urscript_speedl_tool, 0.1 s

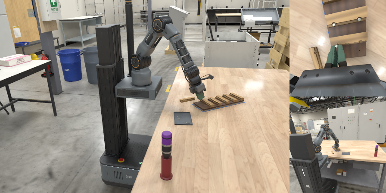R 335 558 1326, 37 91 16, 39 0 -92, 6. Base. Camera 616, -1 38 92, 100 3 0

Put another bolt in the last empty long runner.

speedl(in_tool([0.000, 0.000, 0.000, 0.00, 0.00, 0.00]), a=5)
rq_move(255)
set_base([0.000, 0.000, 0.00])
